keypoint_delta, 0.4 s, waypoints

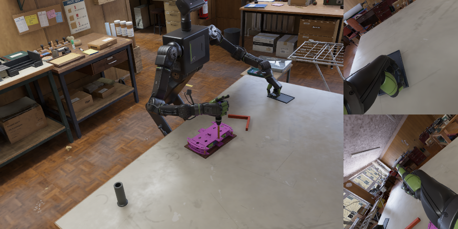R 214 744 1326, 82 -2 58, 57 -8 -82, 0, tips 66 95 80, 22 41 73, 5 40 73, -12 38 72, -28 41 73. L 588 1002 1766, -14 98 -16, -73 1 68, 0, tips 18 -40 105, 19 -53 106, 7 -45 63, -10 -42 56, -22 -42 51. Base. Camera 1759, -5 52 85, 100 9 0

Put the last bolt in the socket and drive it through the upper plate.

R500507500498496503503495495t499501499i500502497m500502496r500501496l500501499 L502497500496499507502500500t500496499i501504499m500501501r500499500l500500500 B500500500
